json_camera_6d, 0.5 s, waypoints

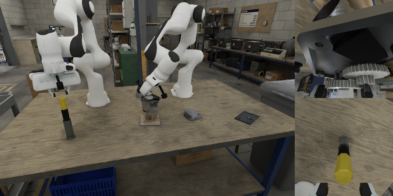R -425 -24 815, 1 91 40, -84 22 -49, 46. L 3 -36 1015, -47 62 63, -56 34 -76, 49. Camera 1325, -1 -92 -40
{"right": {"position": [-0.425, -0.024, 0.815], "rotation": [0.540, 0.337, -0.771, -0.842, 0.223, -0.492], "gripper": 0.046}, "left": {"position": [0.003, -0.036, 1.015], "rotation": [0.683, 0.706, -0.190, -0.560, 0.338, -0.757], "gripper": 0.049}}

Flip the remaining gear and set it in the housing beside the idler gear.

{"right": {"position": [-0.425, -0.024, 0.816], "rotation": [0.539, 0.337, -0.772, -0.842, 0.223, -0.491], "gripper": 0.046}, "left": {"position": [0.003, -0.034, 1.016], "rotation": [0.683, 0.705, -0.190, -0.561, 0.340, -0.755], "gripper": 0.063}}
